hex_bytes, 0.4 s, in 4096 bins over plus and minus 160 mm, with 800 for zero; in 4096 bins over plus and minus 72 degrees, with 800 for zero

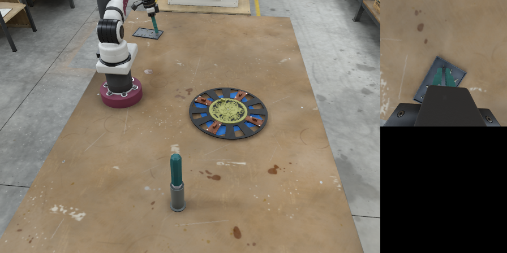R -182 779 1582, 17 98 2, 15 0 -99, 8. Camera 1563, 0 69 72, 100 0 0

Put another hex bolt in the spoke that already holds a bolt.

7F67FF84B800800800E2E
